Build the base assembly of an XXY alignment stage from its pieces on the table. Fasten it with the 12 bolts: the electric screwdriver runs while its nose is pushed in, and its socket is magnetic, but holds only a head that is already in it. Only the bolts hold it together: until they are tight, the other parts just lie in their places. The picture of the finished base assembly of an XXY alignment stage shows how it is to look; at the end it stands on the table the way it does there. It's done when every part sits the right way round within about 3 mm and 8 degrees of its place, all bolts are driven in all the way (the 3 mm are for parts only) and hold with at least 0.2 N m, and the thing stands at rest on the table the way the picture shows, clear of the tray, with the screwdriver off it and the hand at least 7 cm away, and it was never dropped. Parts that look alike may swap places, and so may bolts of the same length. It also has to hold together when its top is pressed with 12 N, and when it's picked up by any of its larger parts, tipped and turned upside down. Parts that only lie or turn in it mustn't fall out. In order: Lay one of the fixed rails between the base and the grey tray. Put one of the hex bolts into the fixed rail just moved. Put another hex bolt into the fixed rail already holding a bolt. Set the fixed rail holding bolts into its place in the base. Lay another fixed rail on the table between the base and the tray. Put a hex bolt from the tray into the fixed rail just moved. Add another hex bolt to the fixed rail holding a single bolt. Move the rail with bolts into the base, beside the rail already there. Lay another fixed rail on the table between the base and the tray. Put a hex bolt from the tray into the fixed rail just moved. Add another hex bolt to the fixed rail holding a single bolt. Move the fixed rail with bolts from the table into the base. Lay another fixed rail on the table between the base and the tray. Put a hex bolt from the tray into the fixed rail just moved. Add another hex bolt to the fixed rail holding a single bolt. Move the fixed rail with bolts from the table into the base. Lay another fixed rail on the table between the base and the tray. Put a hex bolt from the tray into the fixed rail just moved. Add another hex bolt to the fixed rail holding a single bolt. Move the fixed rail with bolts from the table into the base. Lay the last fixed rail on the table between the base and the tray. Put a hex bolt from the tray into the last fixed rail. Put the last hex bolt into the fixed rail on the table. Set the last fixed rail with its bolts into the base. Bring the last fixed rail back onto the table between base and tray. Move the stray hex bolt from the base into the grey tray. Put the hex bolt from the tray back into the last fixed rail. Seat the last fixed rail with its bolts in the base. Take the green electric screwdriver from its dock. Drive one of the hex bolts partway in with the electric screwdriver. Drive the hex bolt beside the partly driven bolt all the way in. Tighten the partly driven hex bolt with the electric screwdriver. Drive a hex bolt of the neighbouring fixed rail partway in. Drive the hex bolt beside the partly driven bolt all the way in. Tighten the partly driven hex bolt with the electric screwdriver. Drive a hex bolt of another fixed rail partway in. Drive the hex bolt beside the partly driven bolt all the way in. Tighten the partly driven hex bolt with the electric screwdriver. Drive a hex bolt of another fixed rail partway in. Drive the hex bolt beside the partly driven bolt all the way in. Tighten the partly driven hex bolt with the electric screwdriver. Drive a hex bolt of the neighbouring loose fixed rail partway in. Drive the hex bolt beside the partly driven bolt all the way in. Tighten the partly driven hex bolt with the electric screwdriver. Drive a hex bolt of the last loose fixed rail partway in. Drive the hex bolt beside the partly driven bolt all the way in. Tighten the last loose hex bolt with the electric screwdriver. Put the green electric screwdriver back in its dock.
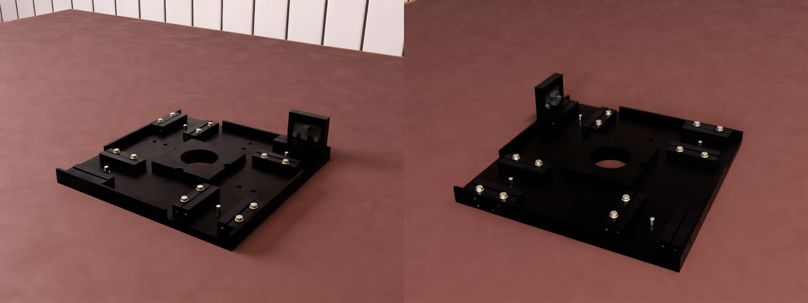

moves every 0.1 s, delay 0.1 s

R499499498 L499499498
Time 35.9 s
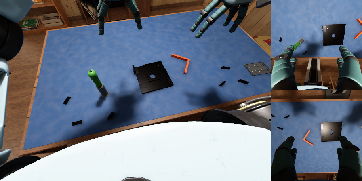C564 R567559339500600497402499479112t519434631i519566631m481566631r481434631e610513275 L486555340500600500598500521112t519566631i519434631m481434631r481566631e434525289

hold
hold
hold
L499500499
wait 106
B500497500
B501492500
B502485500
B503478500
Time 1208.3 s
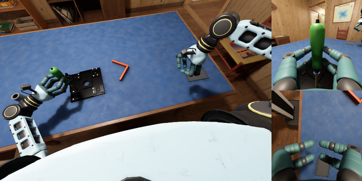C564 R555607328473596491468499595009t519487609i519513609m481513609r481487609e620551275 L406613319561500579579501439022t519520630i519481630m481482630r481520631e421615218

Li501538477m501539476r501457469
Li501538477m501540476r501457469
Li501538477m501540476r501457469
Li501538477m501540476r501457469
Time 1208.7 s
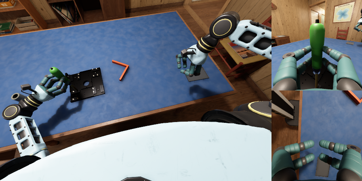C564 R555607328473596491468499595009t519487609i519513609m481513609r481487609e620551275 L406613319561500579579501439022t519520630i519481630m481481631r481520631e421615218

Li501538477m501540476r501457469
Li501538477m501540476r501457469
Li501538477m501540476r501457469
Li501538477m501540476r501457469
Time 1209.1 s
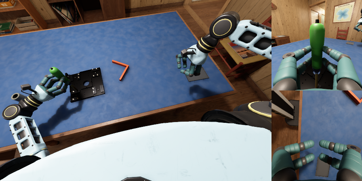C564 R555607328473596491468499595009t519487609i519513609m481513609r481487609e620551275 L406613319561500579579501439022t519520630i519481630m481481631r481520631e421615218

Li501538477m501540476r501457469
Li501538477m501540476r501457469
L500504500i501538477m501540476r501457469
L500501500i501538477m501540476r501457469
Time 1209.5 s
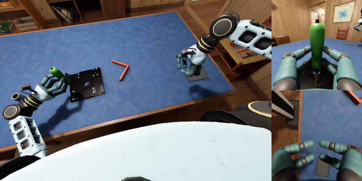C564 R555607328473596491468499595009t519487609i519513609m481513609r481487609e620551275 L406613319561500579579501439022t519520630i519481630m481481631r481520631e421615218

L500498500i501538477m501540476r501457469
L499493499i501538477m501540476r501457469
L499490498i501539477m501540476r501457469
L497488497i501539477m501540476r501457469
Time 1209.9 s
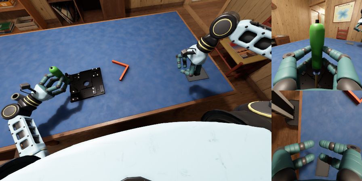C564 R555607328473596491468500595009t519487609i519513609m481513609r481487609e620551274 L406612319561501579579501439022t518520630i519481630m481481631r481520631e421614217

L494487496i501538477m501540476r501457469
L490490495i501539476m501540475r501457469
L486495494i501539477m501541475r501457470
L485498495i501539477m501541475r501457470
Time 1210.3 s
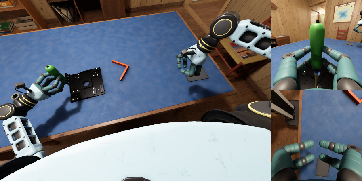C564 R555606328473596491468499595009t519487609i519513609m481513609r481487609e621551274 L404608318561501579579501439023t518520630i519481630m481481631r481519630e420614217

L487500496i501539477m501541475r501457470
L492500497i501539477m501541475
L496500497i501539477m501541475
Lm501541475
